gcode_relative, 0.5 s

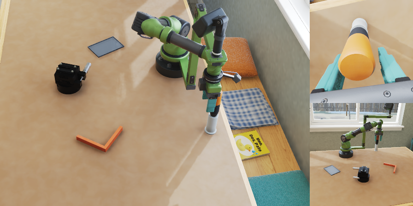R -54 410 160, 0 0 -100, 0 100 0, 60. Camera 364 1585 1354, -13 -70 -70, -99 14 4

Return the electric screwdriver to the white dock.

G91 G1 X72.9 Y1.3 Z6.8
